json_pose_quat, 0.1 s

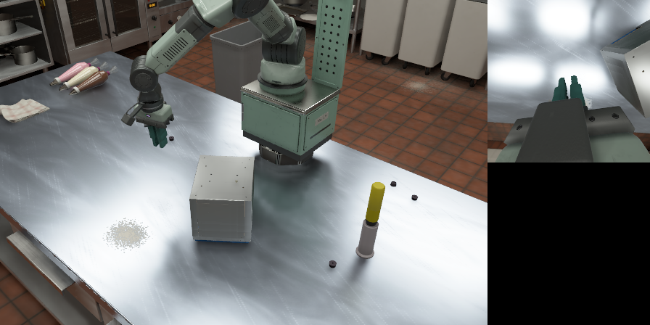R 436 -138 185, -13 -3 -99, -27 96 0, 11. Camera 1136 790 892, -62 -54 -57, -66 75 0
{"arm": {"position": [0.436, -0.138, 0.185], "rotation": [0.065, 0.137, -0.988, 0.007], "gripper": 0.011}}

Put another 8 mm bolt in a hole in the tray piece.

{"arm": {"position": [0.438, -0.188, 0.177], "rotation": [0.078, 0.176, -0.981, 0.013]}}
